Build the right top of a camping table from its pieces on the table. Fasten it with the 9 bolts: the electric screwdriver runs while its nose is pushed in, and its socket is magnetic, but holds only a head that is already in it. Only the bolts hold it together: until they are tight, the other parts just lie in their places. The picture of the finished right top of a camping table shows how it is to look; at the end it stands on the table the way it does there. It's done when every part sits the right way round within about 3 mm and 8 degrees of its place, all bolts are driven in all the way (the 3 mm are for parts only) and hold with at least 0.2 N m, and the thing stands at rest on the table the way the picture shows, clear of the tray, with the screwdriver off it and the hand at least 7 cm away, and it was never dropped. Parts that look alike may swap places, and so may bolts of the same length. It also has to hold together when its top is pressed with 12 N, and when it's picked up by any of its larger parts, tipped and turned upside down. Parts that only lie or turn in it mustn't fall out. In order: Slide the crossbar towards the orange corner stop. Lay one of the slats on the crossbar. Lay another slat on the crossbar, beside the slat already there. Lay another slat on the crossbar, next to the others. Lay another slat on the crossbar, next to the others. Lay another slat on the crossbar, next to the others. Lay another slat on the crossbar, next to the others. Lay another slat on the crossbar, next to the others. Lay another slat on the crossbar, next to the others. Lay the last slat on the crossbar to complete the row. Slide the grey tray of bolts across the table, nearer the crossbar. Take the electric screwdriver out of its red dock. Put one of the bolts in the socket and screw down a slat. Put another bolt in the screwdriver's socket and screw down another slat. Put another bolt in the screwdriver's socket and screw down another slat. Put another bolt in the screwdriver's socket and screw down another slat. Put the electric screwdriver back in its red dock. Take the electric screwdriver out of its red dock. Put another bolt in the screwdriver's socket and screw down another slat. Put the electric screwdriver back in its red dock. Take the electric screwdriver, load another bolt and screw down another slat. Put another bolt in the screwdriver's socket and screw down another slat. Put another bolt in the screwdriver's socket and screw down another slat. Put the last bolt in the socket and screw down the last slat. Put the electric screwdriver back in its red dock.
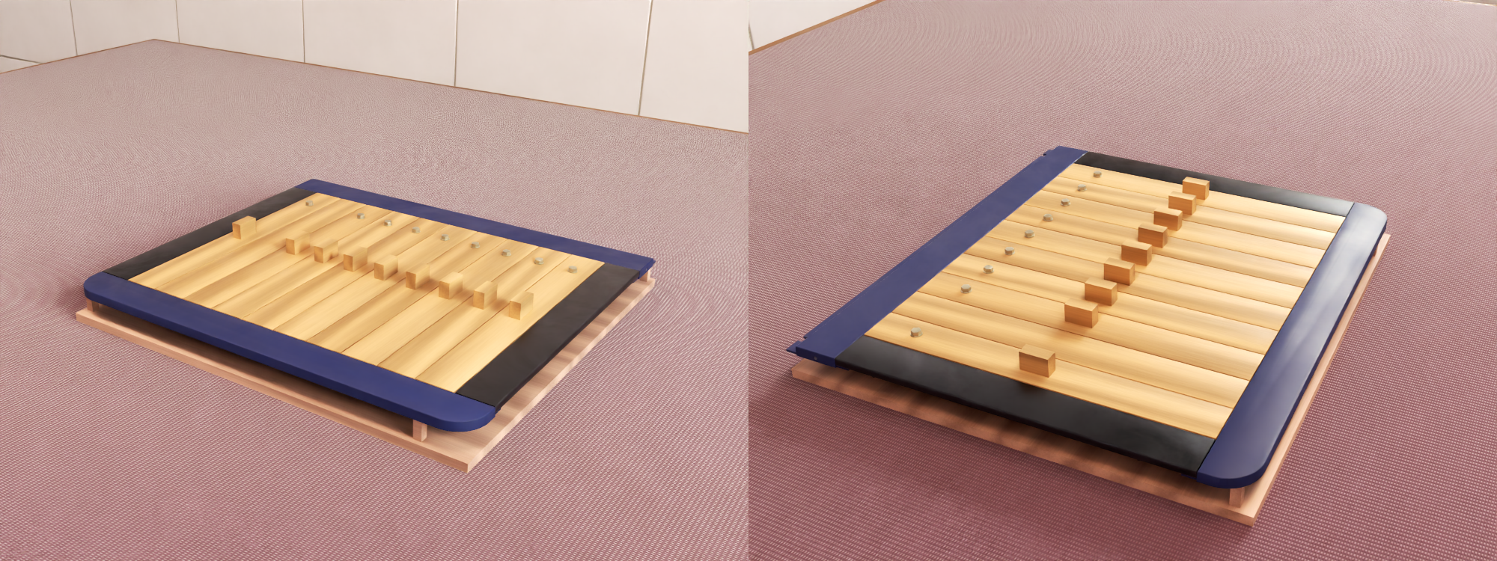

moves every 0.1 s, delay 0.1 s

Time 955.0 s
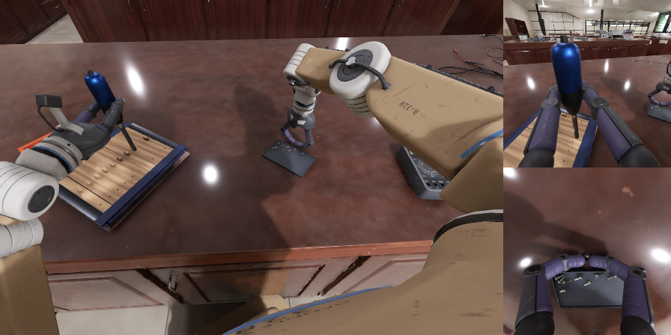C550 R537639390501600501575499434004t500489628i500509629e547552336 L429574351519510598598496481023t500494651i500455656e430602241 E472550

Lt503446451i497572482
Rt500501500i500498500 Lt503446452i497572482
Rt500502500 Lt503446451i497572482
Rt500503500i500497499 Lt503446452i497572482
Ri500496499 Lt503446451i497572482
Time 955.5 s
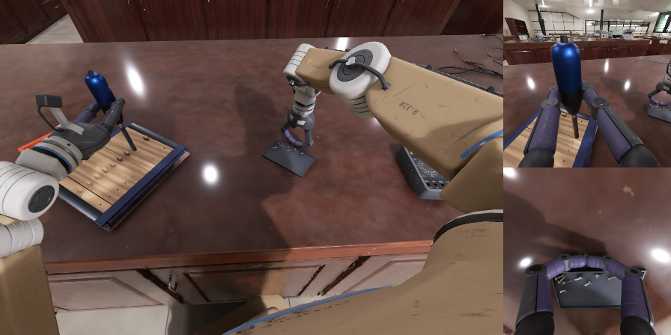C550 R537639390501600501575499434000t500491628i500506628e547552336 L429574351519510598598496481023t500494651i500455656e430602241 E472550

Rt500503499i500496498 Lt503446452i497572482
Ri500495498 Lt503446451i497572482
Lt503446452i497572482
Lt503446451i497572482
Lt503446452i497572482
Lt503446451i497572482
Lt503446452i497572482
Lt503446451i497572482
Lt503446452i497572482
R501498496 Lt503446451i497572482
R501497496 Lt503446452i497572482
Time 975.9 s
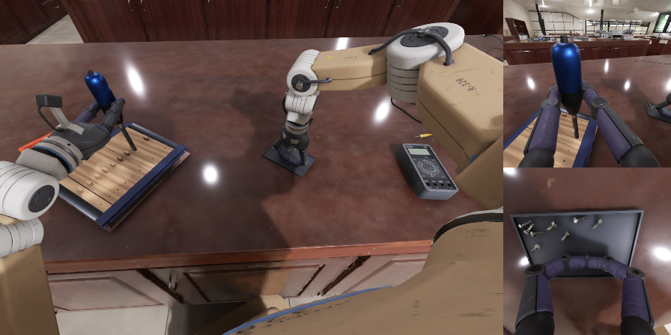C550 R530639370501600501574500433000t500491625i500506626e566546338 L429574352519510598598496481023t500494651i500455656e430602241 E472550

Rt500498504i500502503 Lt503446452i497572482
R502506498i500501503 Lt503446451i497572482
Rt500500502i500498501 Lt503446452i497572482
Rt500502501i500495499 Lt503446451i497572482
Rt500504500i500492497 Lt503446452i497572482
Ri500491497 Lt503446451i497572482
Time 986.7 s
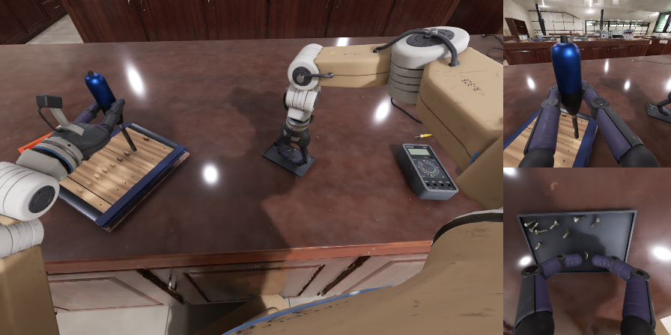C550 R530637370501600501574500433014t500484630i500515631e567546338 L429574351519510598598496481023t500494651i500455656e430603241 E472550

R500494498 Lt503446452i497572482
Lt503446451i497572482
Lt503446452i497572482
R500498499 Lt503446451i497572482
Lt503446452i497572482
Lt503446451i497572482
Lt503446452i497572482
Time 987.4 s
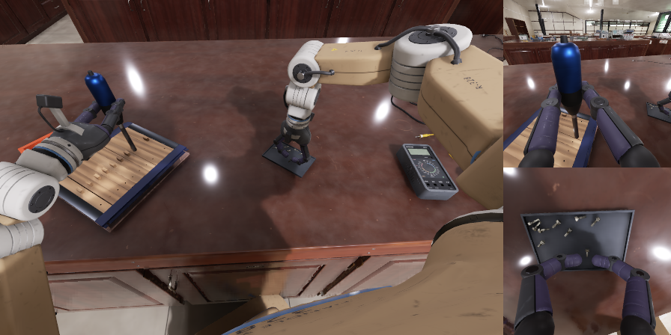C550 R530635370501600501574500433014t500484630i500515631e567545338 L429574351519510598598496481023t500494651i500455656e430603241 E472550

Lt503446451i497572482
Lt503446452i497572482
Lt503446451i497572482
Lt503446452i497572482
Lt503446451i497572482
Lt503446452i497572482
Lt503446451i497572482
Lt503446452i497572482
Lt503446451i497572482
Lt503446452i497572482
Lt503446451i497572482
Lt503446452i497572482
Lt503446451i497572482
Lt503446452i497572482
Lt503446451i497572482
Lt503446452i497572482
Lt503446451i497572482
R501499499 Lt503446452i497572482
R501501499 Lt503446451i497572482
R501502499 Lt503446452i497572482
R501503499 Lt503446451i497572482
R501503499 Lt503446452i497572482
R500503499 Lt503446451i497572482
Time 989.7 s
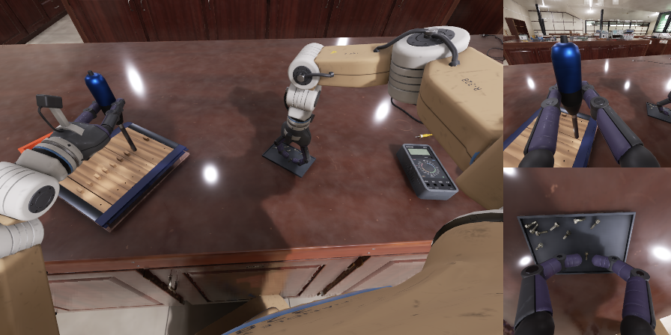C550 R530637370501600501574500433014t500484630i500515631e567546338 L429574351519510598598496481023t500494651i500455656e430603241 E472550

R500502499 Lt503446452i497572482
R500501498 Lt503446451i497572482
R500500498500500501500 Lt503446452i497572482
Lt503446451i497572482
R499499498 Lt503446452i497572482
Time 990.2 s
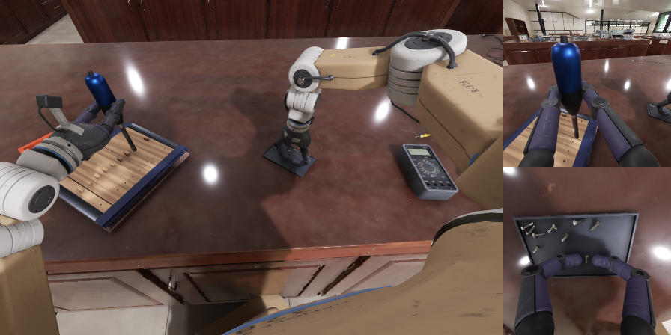C550 R530638370501600501574500433014t500484630i500515631e567547338 L429574351519510598598496481023t500494651i500455656e430603241 E472550

R499500498 Lt503446451i497572482
R499501499i500501500 Lt503446452i497572482
R500498498 Lt503446451i497572482
Lt503446452i497572482
Lt503446451i497572482
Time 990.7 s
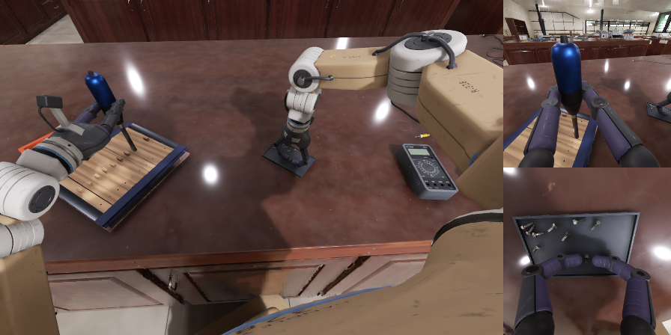C550 R530638370500600501574500433014t500485630i500515630e567547338 L429574351519510598598496481023t500494651i500455656e430603241 E472550

Lt503446452i497572482
Lt503446451i497572482
Lt503446452i497572482
Lt503446451i497572482
Lt503446452i497572482
Lt503446451i497572482
Lt503446452i497572482
R500500499 Lt503446451i497572482
R500503499t500502500i500498500 Lt503446452i497572482
R500506499t500503499i500496499 Lt503446451i497572482
R500506498t500506497i500491496 Lt503446452i497572482
Rt500508496i500487494 Lt503446451i497572482
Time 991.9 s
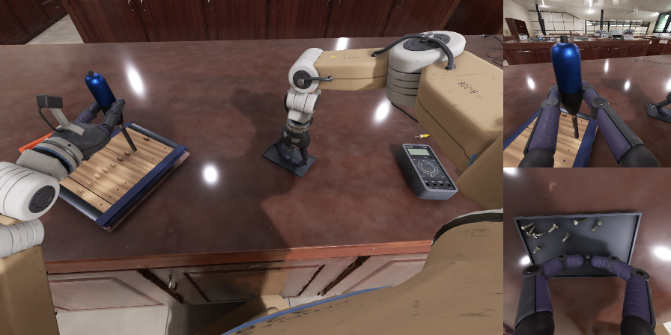C550 R530639371500600501574501433009t500487628i500512628e567548338 L429574352519510598598496481023t500494651i500455656e430603241 E472550

R501504498 Lt503446452i497572482
R501503498t500504500i500494498 Lt503446451i497572482
R501504498t500502501i500497500 Lt503446452i497572482
R501505498t500500503i500499502 Lt503446451i497572482
Rt500498503i500501502 Lt503446452i497572482
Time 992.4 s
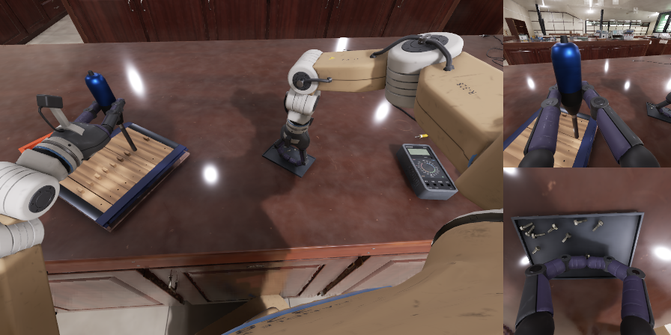C550 R530640371500600501574501433000t500492626i500507626e567548338 L429574352519510598598496481023t500494651i500455656e430603241 E472550

R502506497i500502503 Lt503446451i497572482
Lt503446452i497572482
Rt500499503i500500502 Lt503446451i497572482
Rt500501502i500497501 Lt503446452i497572482
Rt500504500i500493498 Lt503446451i497572482
Rt500505499i500491497 Lt503446452i497572482
Rt500506499 Lt503446451i497572482
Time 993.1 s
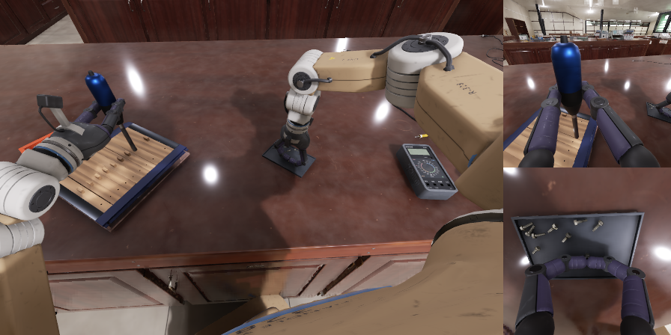C550 R530640371500600501574501433000t500492625i500507626e567548338 L429574352519510598598496481023t500494651i500455656e430603241 E472550

Lt503446452i497572482
Lt503446451i497572482
Lt503446452i497572482
Lt503446451i497572482
Lt503446452i497572482
Lt503446451i497572482
Lt503446452i497572482
Lt503446451i497572482
Ri500489495e497514499 Lt503446452i497572482
R502505497t500511495i500482490 Lt503446451i497572482
R502504497t500512494i500481489 Lt503446452i497572482
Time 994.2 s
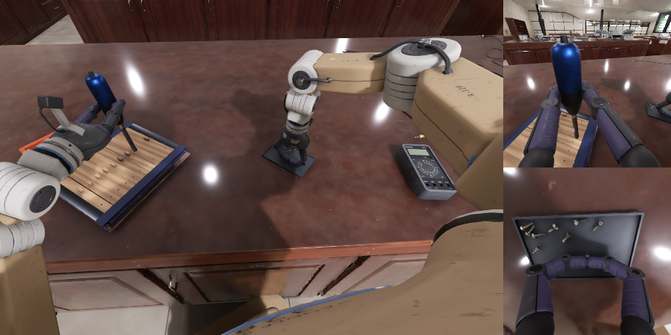C550 R530640371500600501574501433000t500492626i500507626e567550338 L429575352519510598598496481023t500494651i500455656e430603241 E472550

R501503497i500481488 Lt503446451i497572482
R501502497e496498501 Lt503446452i497572482
R501501497 Lt503446451i497572482
R502500497 Lt503446452i497572482
Rt500512493 Lt503446451i497572482
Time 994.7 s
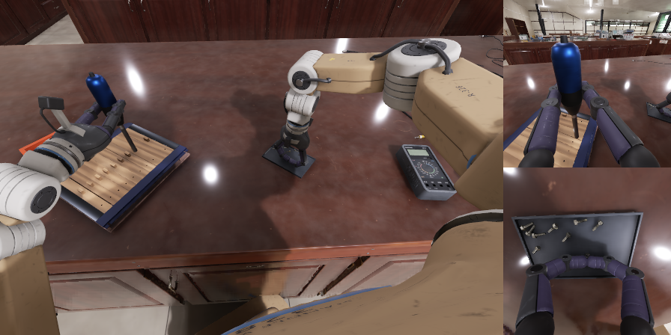C550 R530640371500600501574500433000t500493627i500507627e567550338 L429575352519510598598496481023t500494651i500455656e430603241 E472550

R501500498i500480486 Lt503446452i497572482
Lt503446451i497572482
Lt503446452i497572482
Rt500512492 Lt504446451i497572482
Lt503446452i497572482
R500500498 Lt504446451i497572482
Lt503446452i497572482
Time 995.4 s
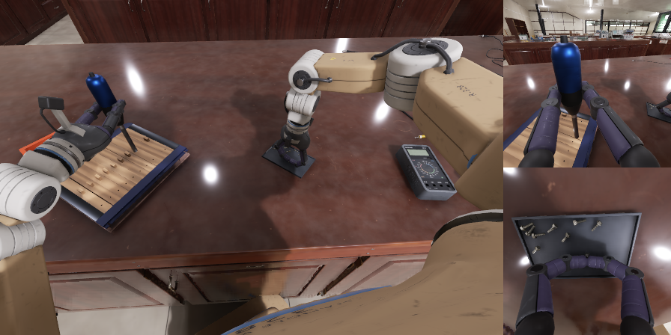C550 R530640371500600501574500433000t500493627i500507627e567550338 L429575352519510598598496481023t500494651i500455656e430603241 E472550

Lt504446451i497572482
R500500498 Lt503446452i497572482
Lt504446451i497572482
R500499498 Lt504446452i497572482
Lt504446451i497572482
Lt504446452i497572482
Ri500480485 Lt504446451i497572482
Lt504446452i497572482
R500499498 Lt504446451i497572482
Lt504446452i497572482
R500498498 Lt504446451i497572482
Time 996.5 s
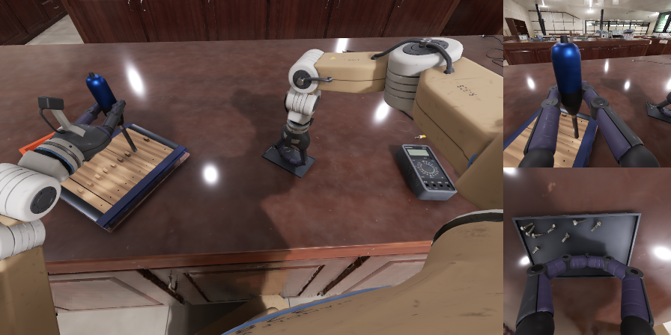C550 R530640371500600501574500433000t500493627i500506628e567550338 L429575352519510598598496481023t500494651i500455656e430603241 E472550

Lt504446452i497572482
R500498498 Lt504446451i497572482
Ri500480484 Lt504446452i497572482
Lt504446451i497572482
Rt500511493i500482486 Lt504446452i497572482
R500497498t500508495i500485489 Lt504446451i497572482
Rt500506497i500488492 Lt504446452i497572482
R500497499t500504498i500492494 Lt504446451i497572482
R500497499i500491493 Lt504446452i497572482
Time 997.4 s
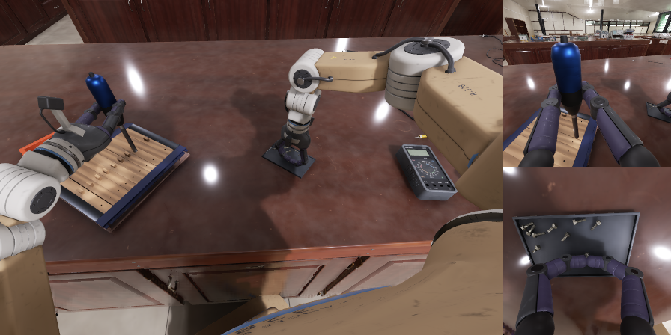C550 R530639370500600501574500433000t500493628i500506628e567549337 L429575351519510598598496481023t500494651i500455656e430603240 E472550

R500495498t500505497i500490493e495495501 Lt504446451i497572482
R500494498t500506497i500490492 Lt504446452i497572482e499501503
R500493498t500506496i500489491e496494501 Lt504446451i497572482
R500493498i500488491 Lt504446452i497572482e498502503
R499492499t500507496 Lt504446451i497572482
